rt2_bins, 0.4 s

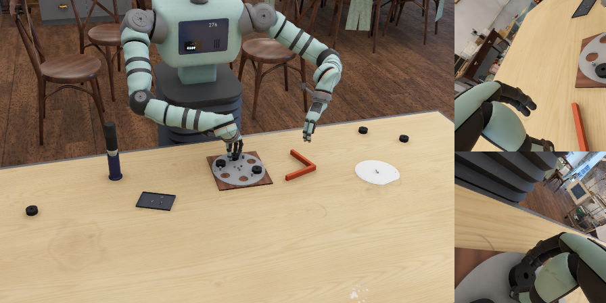R 369 45 24, 0 1 -100, -70 72 1, 30, tips 13 17 104, 20 60 105, 5 61 105. L 516 266 161, 0 0 -100, -76 64 0, 46, tips 13 -10 105, 20 -68 106, 5 -69 106. Base. Camera 1901 -444 1050, -81 24 -53, 28 96 2

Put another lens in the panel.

0 128 128 128 128 128 128 138 128 119 129 129 135 128 128 135 129 128 128 128 128 128 128 108 128 128 128 128 128 128 128 128 128 128 128 128
